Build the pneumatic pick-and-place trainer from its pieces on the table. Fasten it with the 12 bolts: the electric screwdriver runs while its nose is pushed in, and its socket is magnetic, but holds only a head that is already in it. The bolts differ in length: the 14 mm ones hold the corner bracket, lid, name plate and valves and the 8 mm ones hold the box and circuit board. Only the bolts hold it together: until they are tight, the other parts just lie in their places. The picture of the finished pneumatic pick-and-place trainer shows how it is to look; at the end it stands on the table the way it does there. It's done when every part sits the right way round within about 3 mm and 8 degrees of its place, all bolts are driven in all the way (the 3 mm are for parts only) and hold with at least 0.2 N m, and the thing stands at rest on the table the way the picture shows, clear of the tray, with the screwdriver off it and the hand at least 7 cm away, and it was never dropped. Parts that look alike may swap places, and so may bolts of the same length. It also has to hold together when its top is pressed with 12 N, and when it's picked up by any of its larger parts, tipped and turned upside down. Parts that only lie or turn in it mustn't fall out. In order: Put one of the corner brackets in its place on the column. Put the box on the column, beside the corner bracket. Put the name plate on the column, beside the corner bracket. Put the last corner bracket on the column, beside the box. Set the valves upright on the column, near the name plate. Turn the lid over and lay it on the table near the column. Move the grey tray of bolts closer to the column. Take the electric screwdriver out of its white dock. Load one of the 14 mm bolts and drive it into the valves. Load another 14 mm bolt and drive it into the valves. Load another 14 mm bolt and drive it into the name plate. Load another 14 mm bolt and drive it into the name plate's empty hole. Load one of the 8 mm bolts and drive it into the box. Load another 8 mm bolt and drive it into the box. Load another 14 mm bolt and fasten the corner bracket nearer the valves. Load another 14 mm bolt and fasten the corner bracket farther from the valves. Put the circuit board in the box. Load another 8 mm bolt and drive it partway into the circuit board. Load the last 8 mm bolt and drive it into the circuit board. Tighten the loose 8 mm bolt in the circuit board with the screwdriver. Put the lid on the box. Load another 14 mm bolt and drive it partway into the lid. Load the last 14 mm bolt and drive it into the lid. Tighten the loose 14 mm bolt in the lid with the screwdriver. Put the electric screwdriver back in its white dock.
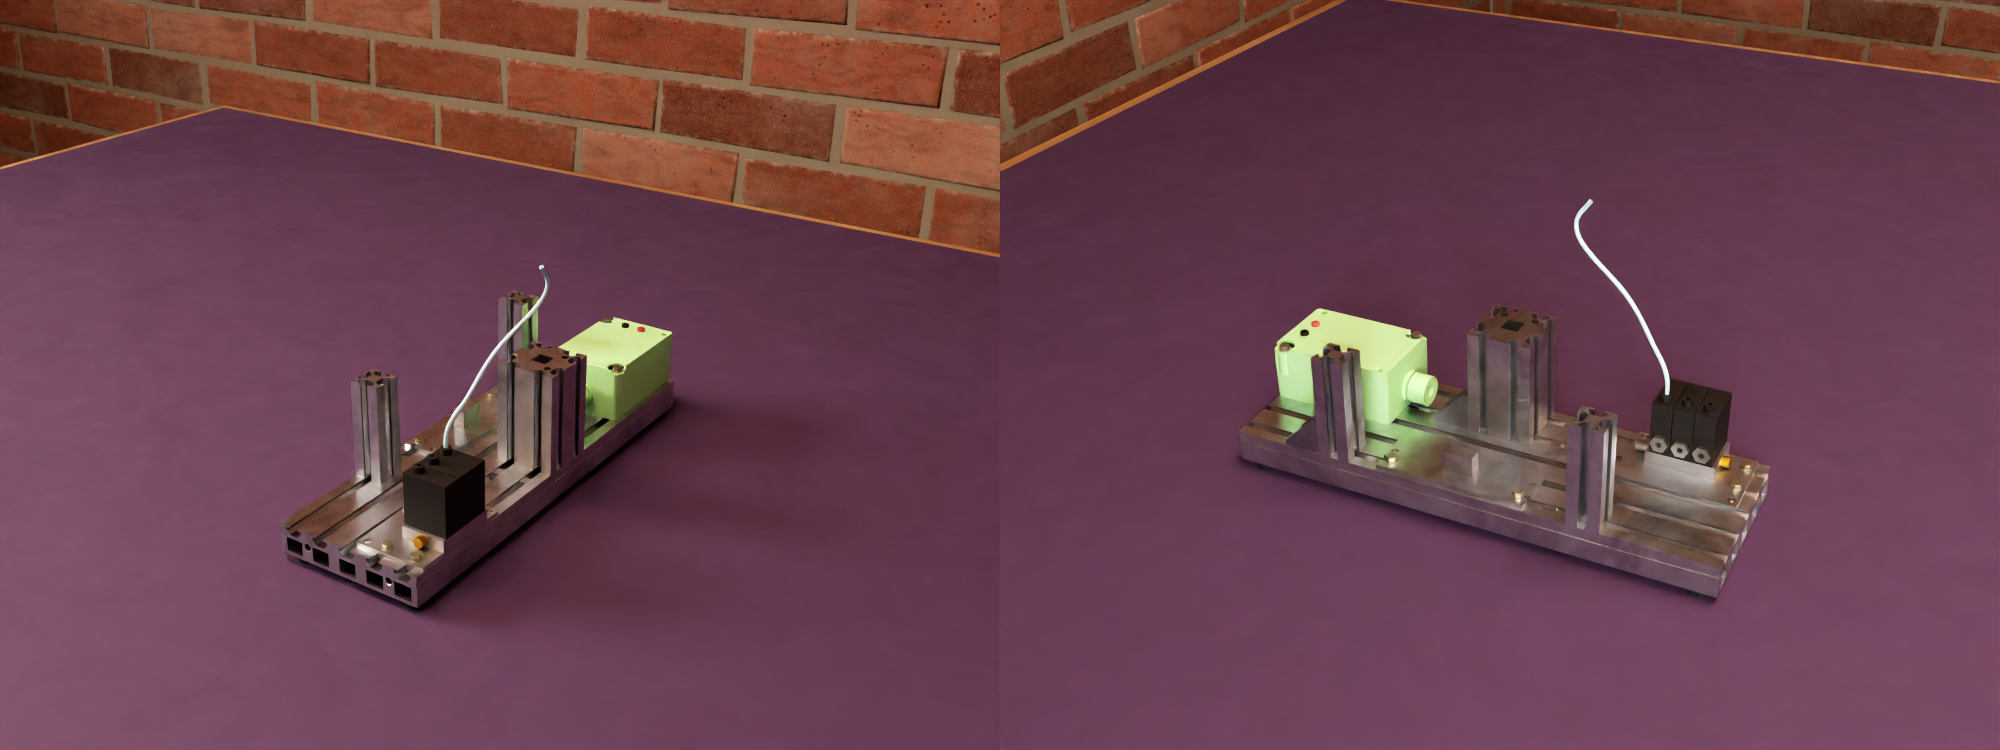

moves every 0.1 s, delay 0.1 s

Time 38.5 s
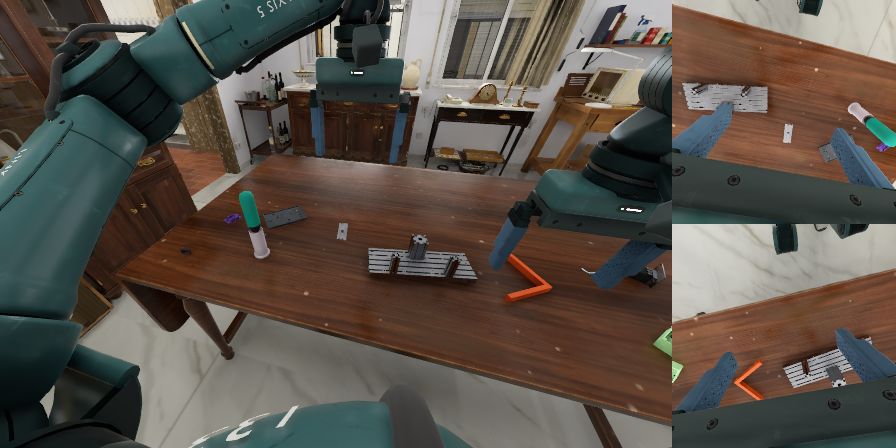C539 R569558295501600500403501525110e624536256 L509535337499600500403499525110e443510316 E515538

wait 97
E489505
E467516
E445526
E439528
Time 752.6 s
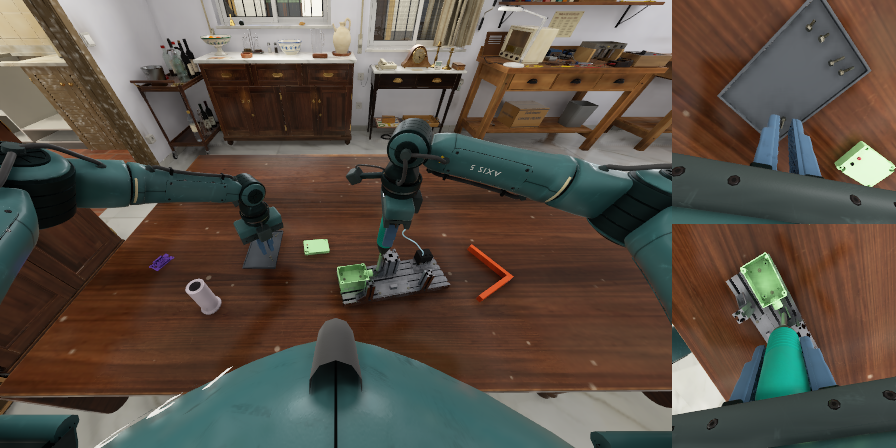C546 R529594331499600499509501600036e597545299 L450630350500600501582500558012e408538301 E500545

R500500500
R500500500
hold
R500500500
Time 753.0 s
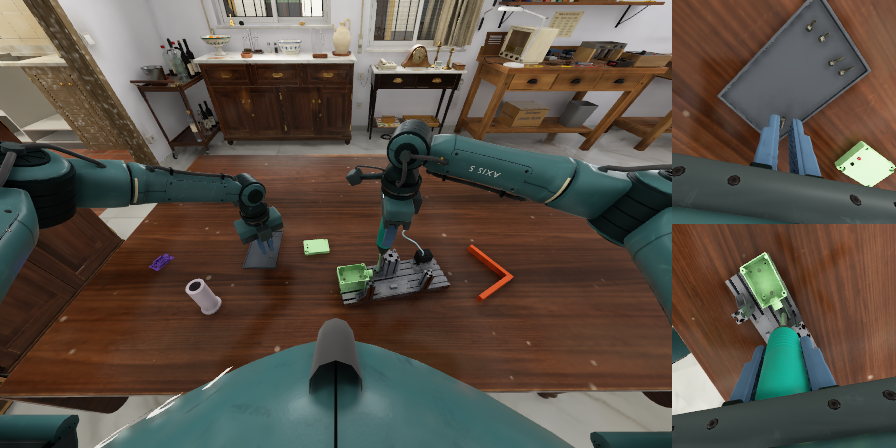C546 R529595331499600499509501600036e597545298 L450630350500600501582500558012e408538301 E500545

R500500500
R500501500
hold
R500500500
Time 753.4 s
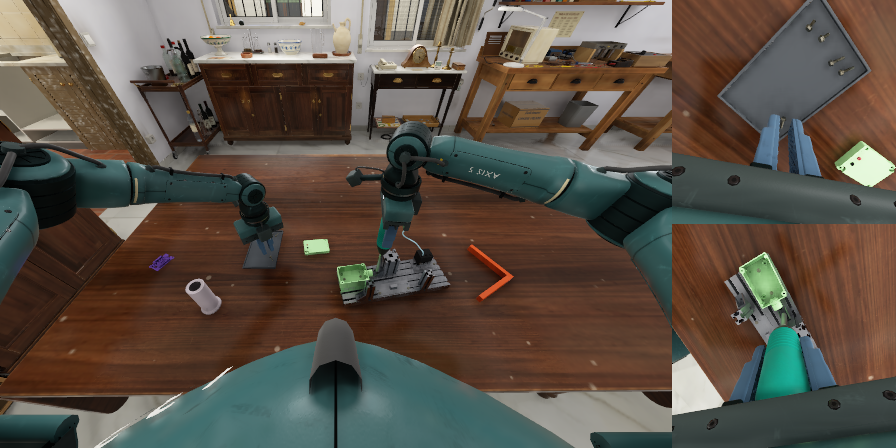C546 R529595331499600499509501600036e597545298 L450630350500600501582500558012e408538301 E500545

R500501500
R500502499
R500502499
R500501499
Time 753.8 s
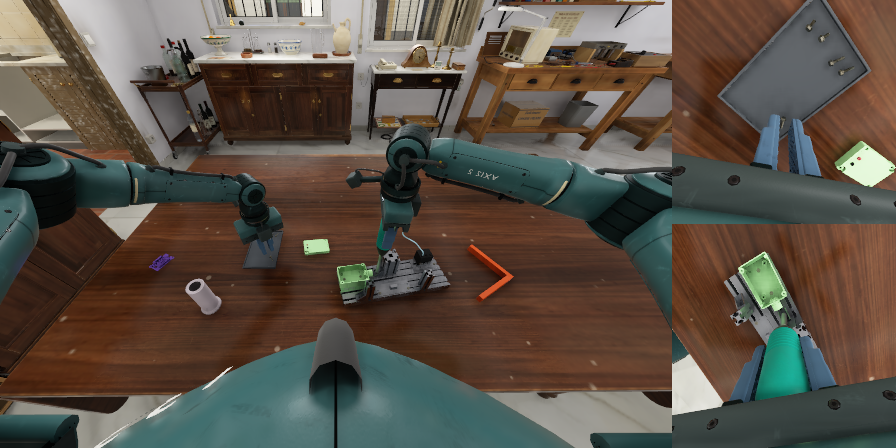C546 R529596331499600499509501600036e597546298 L450630350500600501582500558012e408538301 E500545

R499501499
R499501500
R500501500
R500499500
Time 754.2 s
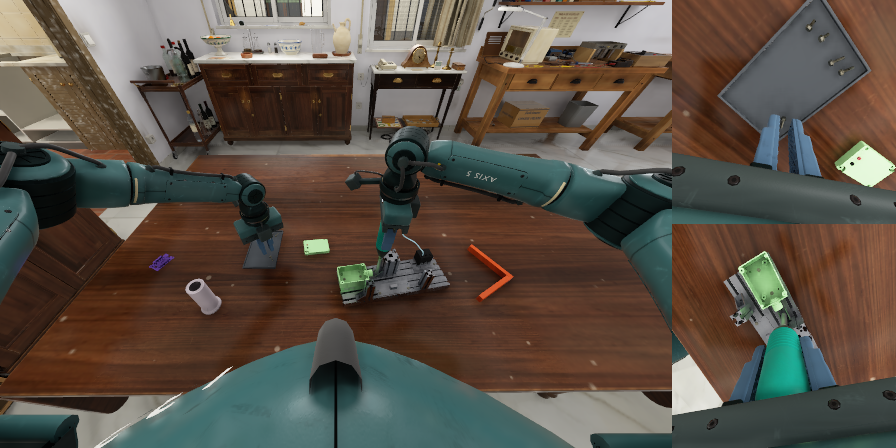C546 R529597331499600499509501600036e597546299 L450630350500600501582500558012e408538301 E500545

hold
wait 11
R500500500
R500503500
R500505500
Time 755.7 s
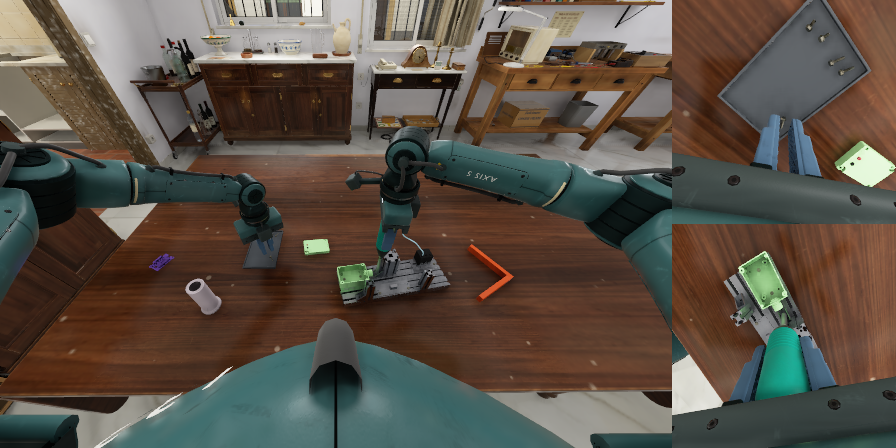C546 R529597331499600499509501600036e597546299 L450630350500600501582500558012e408538301 E500545

R500506500
hold
R500505500
R500505500
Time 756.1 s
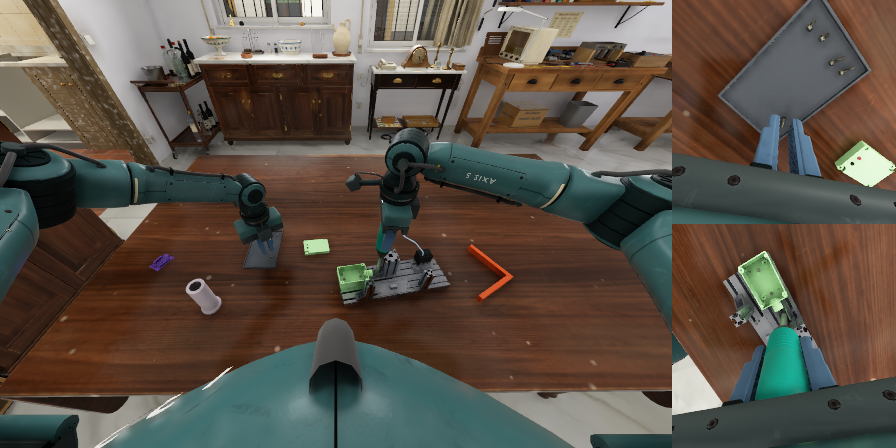C546 R529598331499600499509501600036e597547299 L450630350500600501582500558012e408538301 E500545

R500506500
hold
R500506501
hold
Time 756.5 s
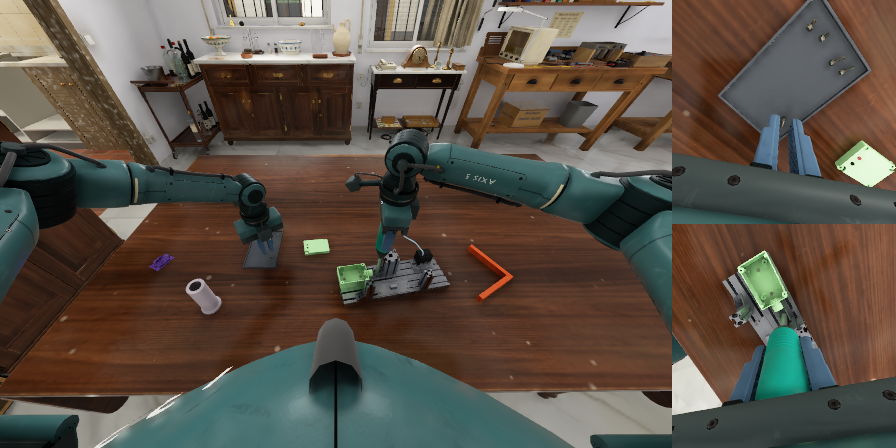C546 R529598331499600499509501600036e597547299 L450630350500600501582500558012e408538301 E500545

R500506500
hold
hold
R500506500
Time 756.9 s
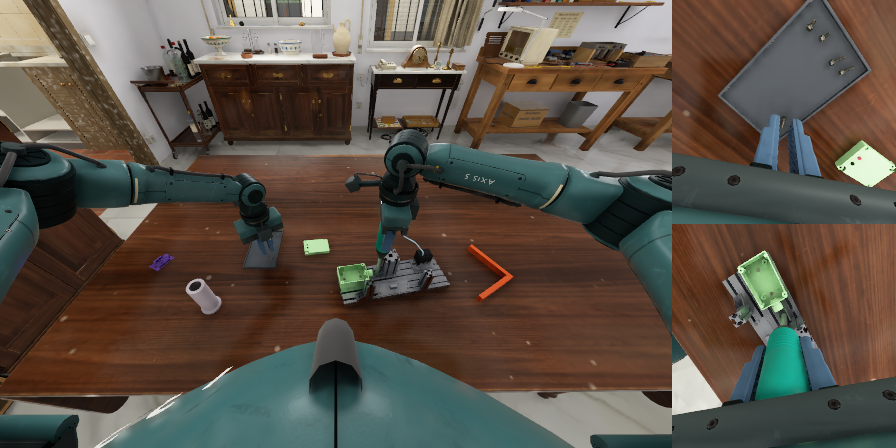C546 R529598331499600499509501600036e597547299 L450630350500600501582500558012e408538301 E500545

hold
R500507500
hold
hold
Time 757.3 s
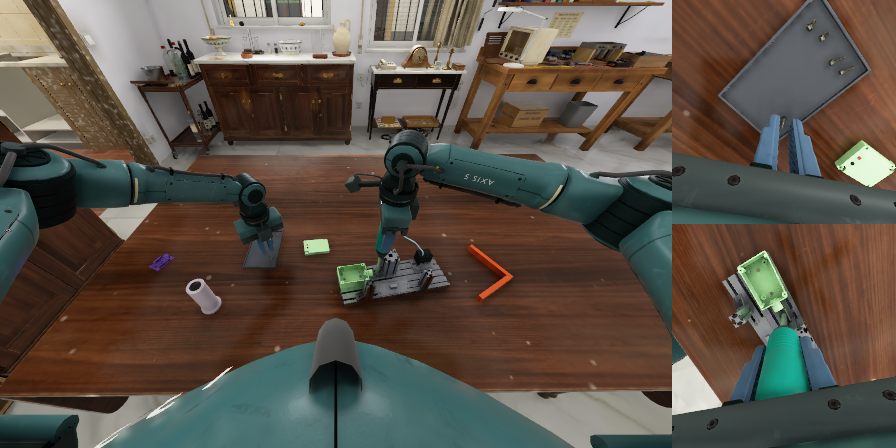C546 R529598331499600499509501600036e597547299 L450630350500600501582500558012e408538301 E500545

hold
hold
hold
hold
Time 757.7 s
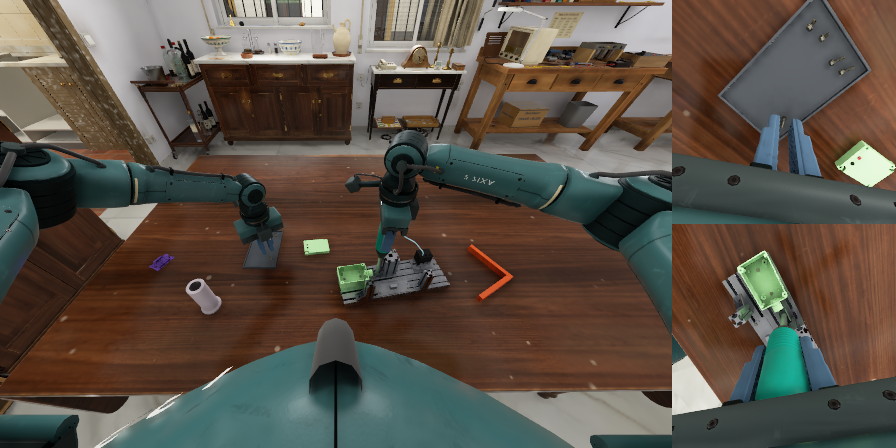C546 R529599331499600499509501600036e597547299 L450630350500600501582500558012e408538301 E500545

hold
hold
hold
R500507500
